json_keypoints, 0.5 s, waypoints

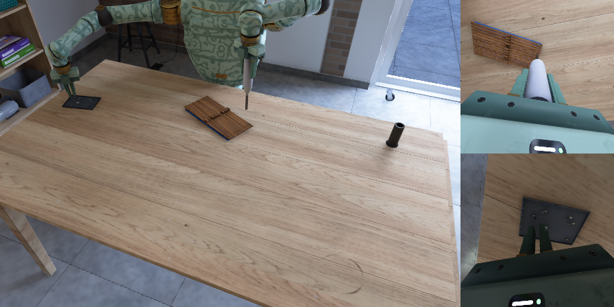R 460 -641 48, -1 -1 -100, -44 90 0, 10. L 516 172 271, 0 0 -100, 56 83 0, 36. Base. Camera 1688 298 948, -72 -12 -68, -17 99 1
{"right": {"points": [460.9, -640.3, 168.1, 466.5, -654.4, 48.1, 453.5, -627.7, 48.1]}, "left": {"points": [516.1, 172.7, 391.5, 531.7, 195.3, 271.3, 500.1, 149.1, 271.6]}, "base": [0.0, 0.0, 0.000]}

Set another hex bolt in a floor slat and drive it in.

{"right": {"points": [459.7, -644.5, 158.7, 465.5, -659.7, 38.9, 453.0, -632.7, 38.5]}, "left": {"points": [515.6, 172.9, 392.8, 528.4, 191.3, 272.7, 502.5, 153.3, 273.0]}, "base": [0.0, -0.1, 0.000]}
